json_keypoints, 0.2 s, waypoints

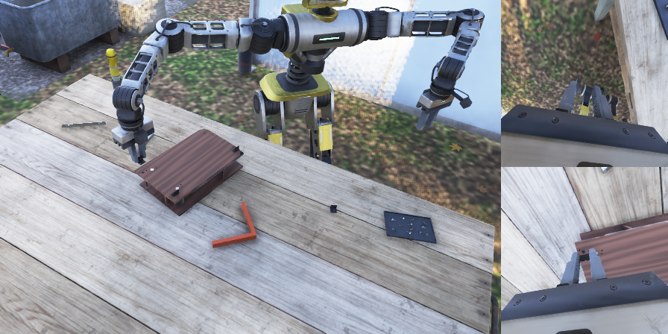R 261 -676 131, 0 0 -100, -52 85 0, 19. L 401 259 182, 1 0 -100, 18 -98 0, 30. Base. Camera 1151 -653 921, -67 26 -70, 31 95 6
{"right": {"points": [261.0, -675.7, 250.6, 271.6, -692.2, 130.6, 251.3, -659.1, 130.5]}, "left": {"points": [400.5, 258.9, 301.5, 405.5, 234.6, 181.5, 396.8, 283.4, 181.5]}, "base": [0.0, 0.0, 0.000]}

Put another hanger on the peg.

{"right": {"points": [261.4, -673.5, 235.6, 270.6, -687.8, 115.6, 253.4, -659.7, 115.5]}, "left": {"points": [400.6, 258.9, 301.5, 405.6, 234.7, 181.5, 396.9, 283.4, 181.5]}}
